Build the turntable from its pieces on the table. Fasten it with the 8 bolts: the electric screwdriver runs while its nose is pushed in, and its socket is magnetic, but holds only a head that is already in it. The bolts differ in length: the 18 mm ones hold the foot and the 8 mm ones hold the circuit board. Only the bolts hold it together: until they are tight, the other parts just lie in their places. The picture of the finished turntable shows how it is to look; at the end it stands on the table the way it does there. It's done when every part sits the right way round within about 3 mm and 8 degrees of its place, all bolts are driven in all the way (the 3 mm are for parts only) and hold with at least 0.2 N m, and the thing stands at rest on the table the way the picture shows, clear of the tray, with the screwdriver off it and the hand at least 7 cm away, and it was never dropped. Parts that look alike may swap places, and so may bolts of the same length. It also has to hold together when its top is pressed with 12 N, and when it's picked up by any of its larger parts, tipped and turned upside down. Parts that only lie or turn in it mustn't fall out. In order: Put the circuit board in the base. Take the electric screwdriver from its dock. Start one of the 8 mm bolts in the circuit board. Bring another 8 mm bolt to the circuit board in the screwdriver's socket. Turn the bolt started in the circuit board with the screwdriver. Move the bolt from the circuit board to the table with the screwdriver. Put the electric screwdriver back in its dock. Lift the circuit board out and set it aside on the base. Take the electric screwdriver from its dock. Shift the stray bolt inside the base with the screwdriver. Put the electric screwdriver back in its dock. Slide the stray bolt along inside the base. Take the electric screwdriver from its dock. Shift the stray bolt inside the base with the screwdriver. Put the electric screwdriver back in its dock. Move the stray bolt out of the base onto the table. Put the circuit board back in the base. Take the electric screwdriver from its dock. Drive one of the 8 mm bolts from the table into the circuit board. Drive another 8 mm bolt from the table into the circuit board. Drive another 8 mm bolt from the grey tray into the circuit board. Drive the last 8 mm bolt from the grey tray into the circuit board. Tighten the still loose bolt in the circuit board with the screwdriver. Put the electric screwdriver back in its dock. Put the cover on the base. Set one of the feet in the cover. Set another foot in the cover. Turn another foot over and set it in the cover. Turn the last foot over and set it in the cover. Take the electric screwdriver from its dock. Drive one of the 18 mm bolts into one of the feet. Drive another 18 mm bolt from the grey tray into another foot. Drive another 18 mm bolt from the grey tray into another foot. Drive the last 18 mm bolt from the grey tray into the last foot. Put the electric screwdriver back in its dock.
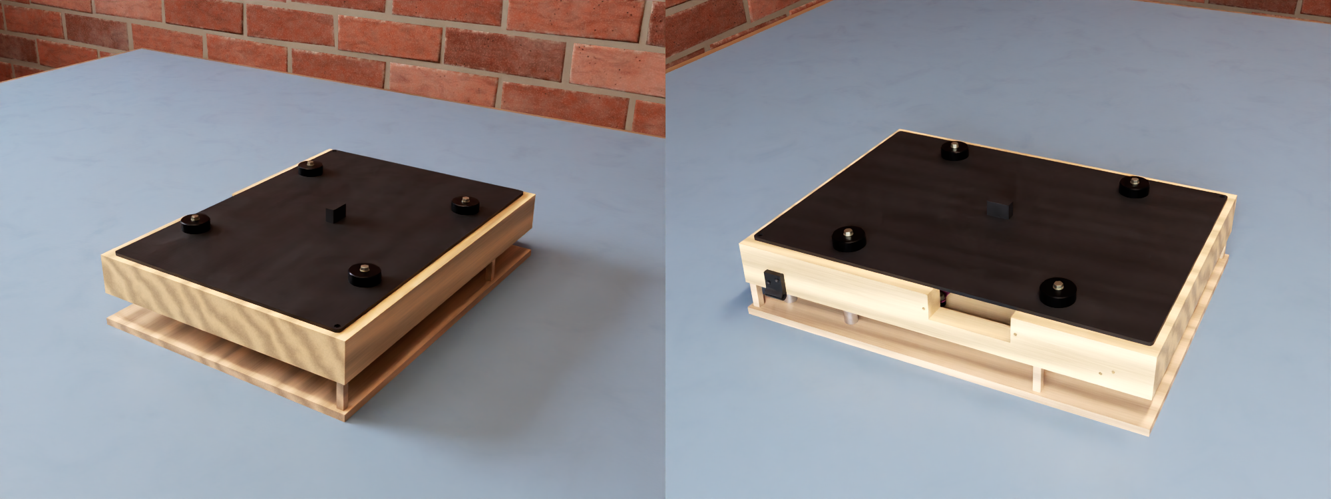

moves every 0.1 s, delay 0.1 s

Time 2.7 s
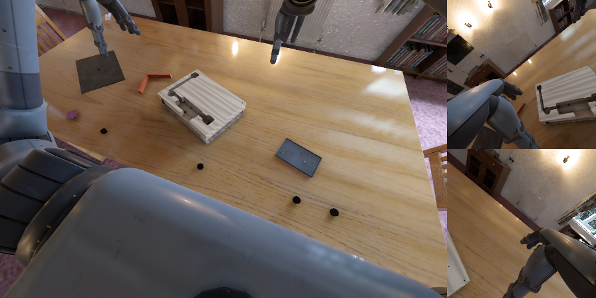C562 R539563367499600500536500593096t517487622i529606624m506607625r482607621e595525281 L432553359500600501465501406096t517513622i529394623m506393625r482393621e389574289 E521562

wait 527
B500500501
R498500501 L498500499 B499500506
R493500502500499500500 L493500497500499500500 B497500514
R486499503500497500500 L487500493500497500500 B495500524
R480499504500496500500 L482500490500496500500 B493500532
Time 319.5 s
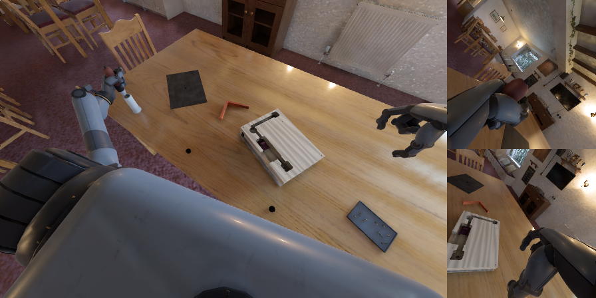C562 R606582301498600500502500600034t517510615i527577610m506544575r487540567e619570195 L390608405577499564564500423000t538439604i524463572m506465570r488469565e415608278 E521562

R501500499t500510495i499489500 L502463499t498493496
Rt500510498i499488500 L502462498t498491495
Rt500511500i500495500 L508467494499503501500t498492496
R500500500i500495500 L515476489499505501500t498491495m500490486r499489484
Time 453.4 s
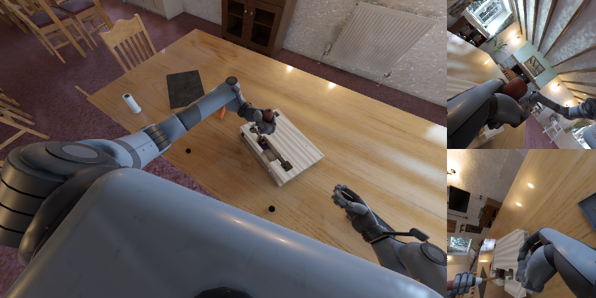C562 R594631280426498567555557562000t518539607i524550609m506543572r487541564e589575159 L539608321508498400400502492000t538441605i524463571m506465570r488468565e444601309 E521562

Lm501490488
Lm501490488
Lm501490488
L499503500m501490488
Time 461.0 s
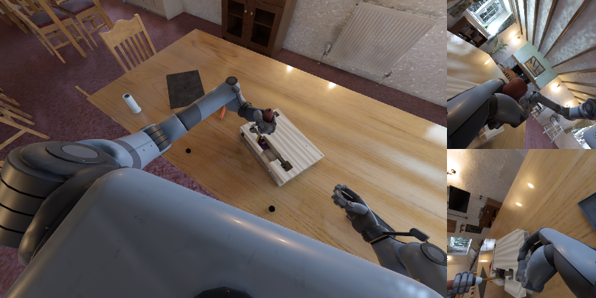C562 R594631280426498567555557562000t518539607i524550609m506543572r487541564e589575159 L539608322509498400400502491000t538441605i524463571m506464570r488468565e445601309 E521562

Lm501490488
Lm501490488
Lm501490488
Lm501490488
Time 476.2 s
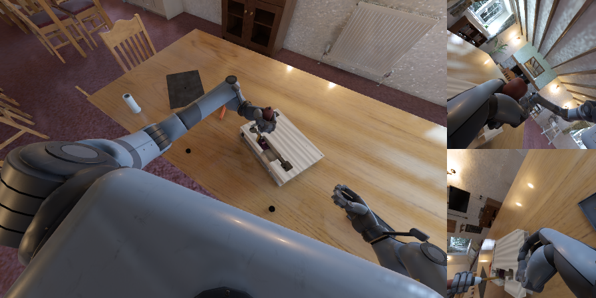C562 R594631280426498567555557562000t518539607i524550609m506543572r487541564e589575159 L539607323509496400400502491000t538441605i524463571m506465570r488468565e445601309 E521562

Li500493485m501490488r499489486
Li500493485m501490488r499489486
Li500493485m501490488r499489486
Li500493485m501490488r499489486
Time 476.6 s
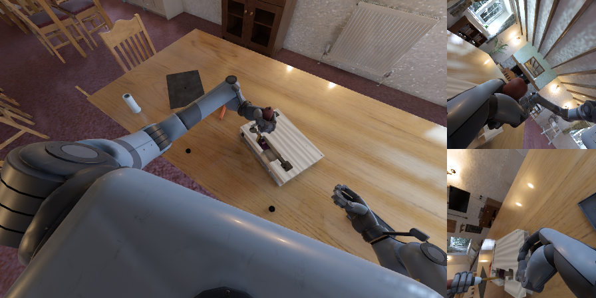C562 R594631280426498567555557562000t518539607i524550609m506543572r487541564e589575159 L539607323509496400400502491000t538441605i524463571m506465570r488468565e445601309 E521562

Li500493485m501490488r499489487
Li500493485m501490488r499489487
Li500493485m501490488r499489486
Li500493485m501490488r499489486
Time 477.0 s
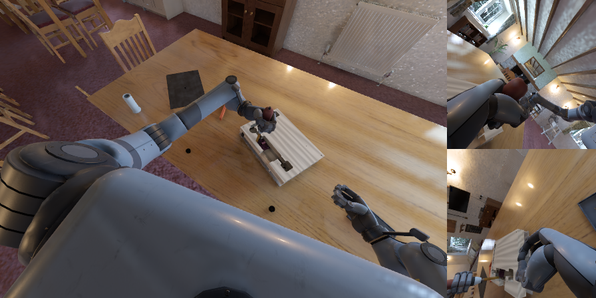C562 R594631280426498567555557562000t518539607i524550609m506543572r487541564e589575159 L539607323509496400400502491000t538441605i524463571m506465570r488468565e445601309 E521562

Li500493485m501490488r499489486
Li500493485m501490488r499489486
Li500493485m501490488r499489486
Li500493485m501490488r499489486
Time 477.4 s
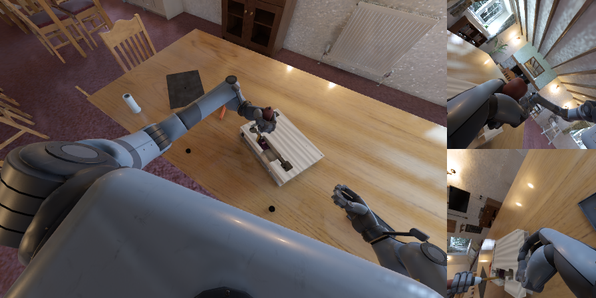C562 R594631280426498567555557562000t518539607i524550609m506543572r487541564e589575159 L539607323509496400400502491000t538441605i524463571m506465570r488468565e445601309 E521562

Li500493485m501490488r499489487
Li500493485m501490488r499489487
Li500493485m501490488r499489486
Li500493485m501490488r499489486
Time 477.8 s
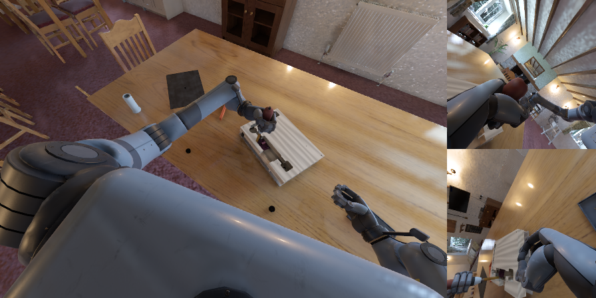C562 R594631280426498567555557562000t518539607i524550609m506543572r487541564e589575159 L539607323509496400400502491000t538441605i524463571m506465570r488468565e445601309 E521562

Li500493485m501490488r499489486
Li500493485m501490488r499489486
Li500493485m501490488r499489486
Li500493485m501490488r499489487
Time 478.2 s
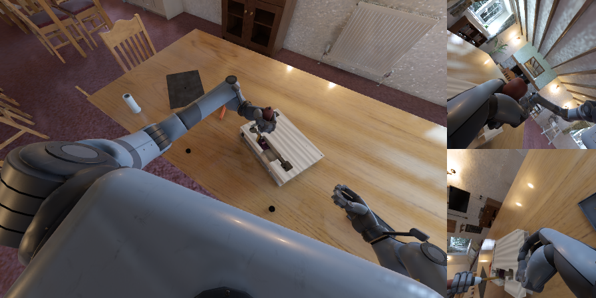C562 R594631280426498567555557562000t518539607i524550609m506543572r487541564e589575159 L539607323509496400400502491000t538441605i524463571m506465570r488468565e445601309 E521562

Li500493485m501490488r499489487
Li500493485m501490488r499489486
Li500493485m501490488r499489486
Li500493485m501490488r499489486
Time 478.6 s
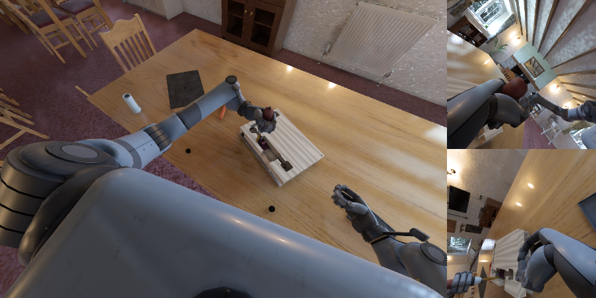C562 R594631280426498567555557562000t518539607i524550609m506543572r487541564e589575159 L539607323509496400400502491000t538441605i524463571m506465570r488468565e445601309 E521562

Li500493485m501490488r499489486
Li500493485m501490488r499489486
Li500493485m501490488r499489487
Li500493485m501490488r499489487
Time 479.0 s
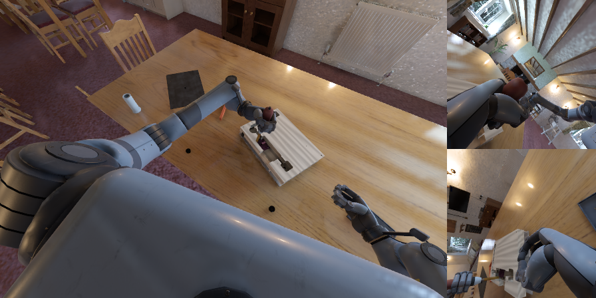C562 R594631280426498567555557562000t518539607i524550609m506543572r487541564e589575159 L539607323509496400400502491000t538441605i524463571m506465570r488468565e445601309 E521562

Li500493485m501490488r499489486
Li500493485m501490488r499489486
Li500493485m501490488r499489486
Li500493485m501490488r499489486
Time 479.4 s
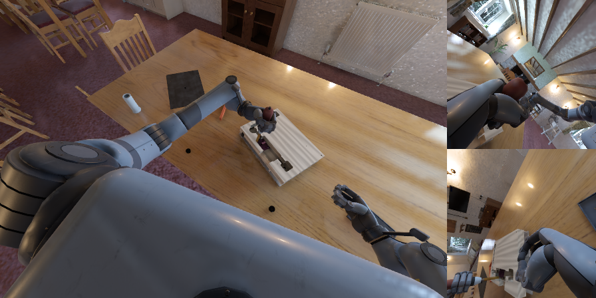C562 R594631280426498567555557562000t518539607i524550609m506543572r487541564e589575159 L539607323509496400400502491000t538441605i524463571m506465570r488468565e445601309 E521562

Li500493485m501490488r499489486
Li500493485m501490488r499489486
Li500493485m501490488r499489487
Li500493485m501490488r499489487
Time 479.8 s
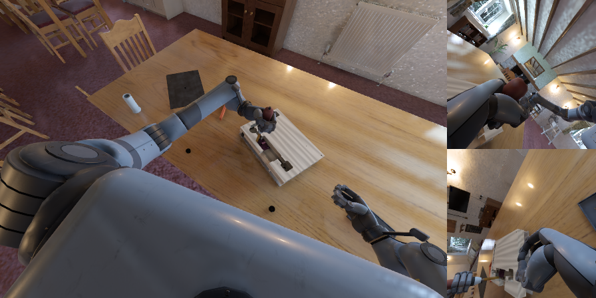C562 R594631280426498567555557562000t518539607i524550609m506543572r487541564e589575159 L539607323509496400400502491000t538441605i524463571m506465570r488468565e445601309 E521562

Li500493485m501490488r499489486
Li500493485m501490488r499489486
Li500493485m501490488r499489486
Li500493485m501490488r499489486
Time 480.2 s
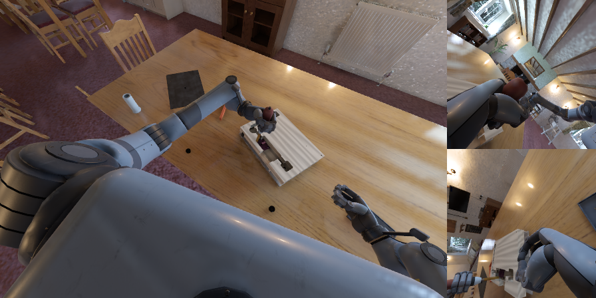C562 R594631280426498567555557562000t518539607i524550609m506543572r487541564e589575159 L539607323509496400400502491000t538441605i524463571m506465570r488468565e445601309 E521562

Li500493485m501490488r499489486
Li500493485m501490488r499489487
Li500493485m501490488r499489487
Li500493485m501490488r499489486
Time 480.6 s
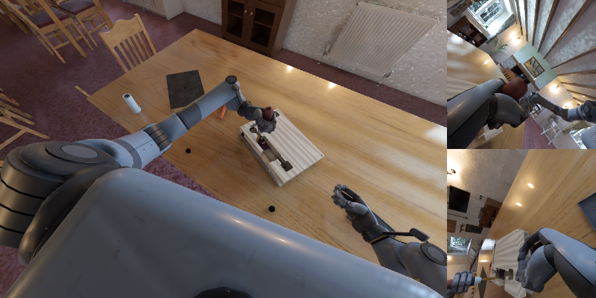C562 R594631280426498567555557562000t518539607i524550609m506543572r487541564e589575159 L539607323509496400400502491000t538441605i524463571m506465570r488468565e445601309 E521562

Li500493485m501490488r499489486
Li500493485m501490488r499489486
Li500493485m501490488r499489486
Li500493485m501490488r499489486
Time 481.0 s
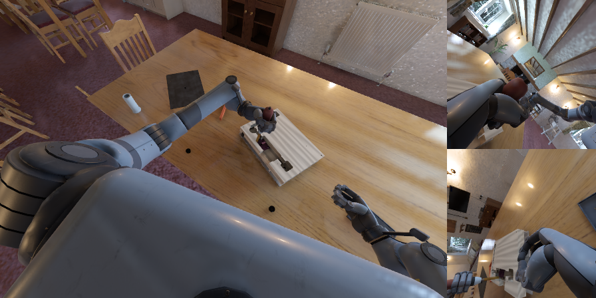C562 R594631280426498567555557562000t518539607i524550609m506543572r487541564e589575159 L539607323509496400400502491000t538441605i524463571m506465570r488468565e445601309 E521562

Li500493485m501490488r499489486
Li500493485m501490488r499489487
Li500493485m501490488r499489487
Li500493485m501490488r499489486
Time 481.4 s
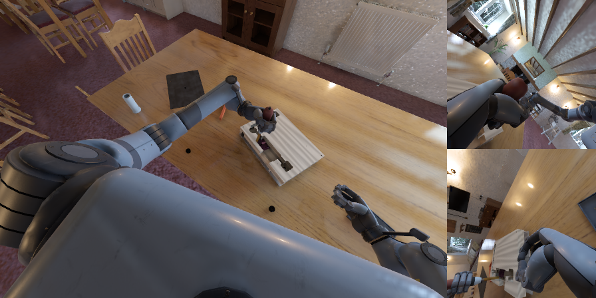C562 R594631280426498567555557562000t518539607i524550609m506543572r487541564e589575159 L539607323509496400400502491000t538441605i524463571m506465570r488468565e445601309 E521562

Li500493485m501490488r500489486
Li500493485m501490488r500489486
Li500493485m501490488r499489486
Li500493485m501490488r499489486
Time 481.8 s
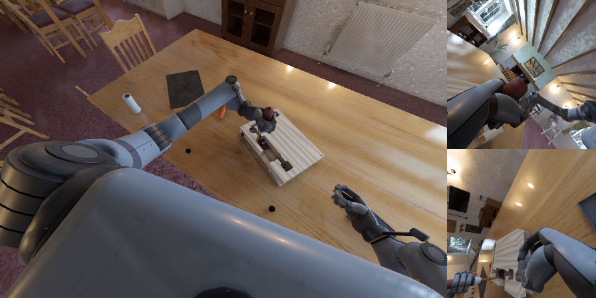C562 R594631280426498567555557562000t518539607i524550609m506543572r487541564e589575159 L539607323509496400400502491000t538441605i524463571m506465570r488468565e445601309 E521562

Li500493485m501490488r500489487
Li500493485m501490488r500489487
Li500493485m501490488r500489486
Li500493485m501490488r500489486
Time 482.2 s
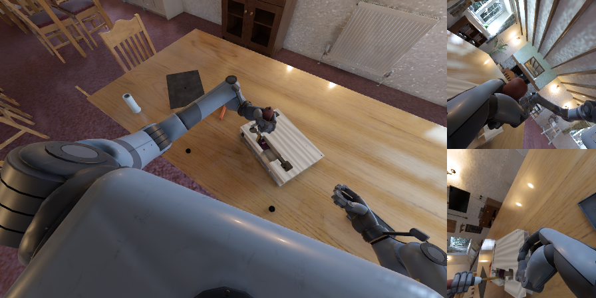C562 R594631280426498567555557562000t518539607i524550609m506543572r487541564e589575159 L539607323509496400400502491000t538441605i524463571m506465570r488468565e445601309 E521562

Li500493485m501490488r500489486
Li500493485m501490488r500489486
Li500493485m501490488r500489486
Li500493485m501490488r500489487
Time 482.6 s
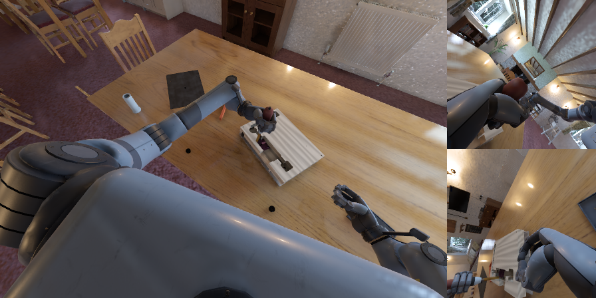C562 R594631280426498567555557562000t518539607i524550609m506543572r487541564e589575159 L539607323509496400400502491000t538441605i524463571m506465570r488468565e445601309 E521562

Li500493485m501490488r500489487
Li500493485m501490488r500489486
Li500493485m501490488r500489486
Li500493485m501490488r500489486
